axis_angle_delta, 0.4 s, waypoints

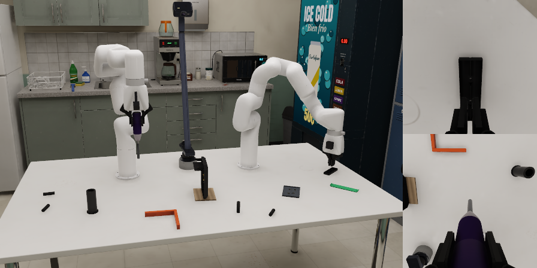R 380 -289 377, 0 0 -100, -5 -100 0, 35. L 238 730 62, 0 0 -100, 82 57 0, 5. Camera 1999 -380 785, -94 21 -28, 22 98 0

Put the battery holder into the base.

right position: 0.0 0.0 0.1; gripper: 0.0
left position: 0.1 0.0 -3.0; rotation: 0.62 -0.54 0.57 0.1; gripper: 0.8
